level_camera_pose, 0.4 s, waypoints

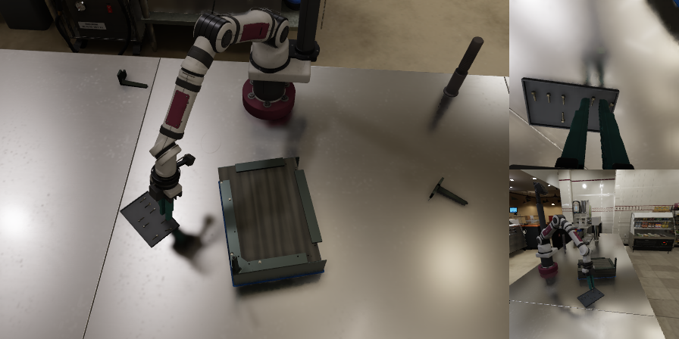R -240 1070 547, -14 98 -15, 72 0 -69, 13. Camera 1108, 0 84 54, 100 0 0
R440767387486598485572500431013

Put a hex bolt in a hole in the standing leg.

R440773387484598486563500422013
